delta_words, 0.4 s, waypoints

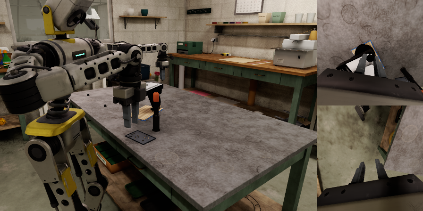R -86 285 681, -1 100 0, 48 0 88, 30. L 27 339 1611, 1 100 1, 36 0 -93, 22. Base. Camera 1336, 0 32 95, 100 0 0

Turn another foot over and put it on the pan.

R right 0 L left 2 down 20 away 1 close 10 B500500500
